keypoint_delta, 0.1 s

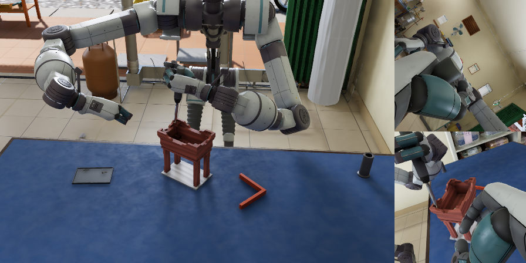R -278 783 1292, 33 70 64, 86 6 -51, 2, tips 24 42 133, 27 75 135, 9 54 93. L -107 638 1400, -52 -15 84, 84 12 54, 0, tips 48 -80 125, 30 -52 80, 8 -50 81. Base. Camera 1803, 0 55 83, 100 0 0

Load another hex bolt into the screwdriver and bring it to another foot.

R500500500504500498496499503t500500500i500500500m500500500 L495498504500507500500507500t496492494i501496490m500498495 B500500500
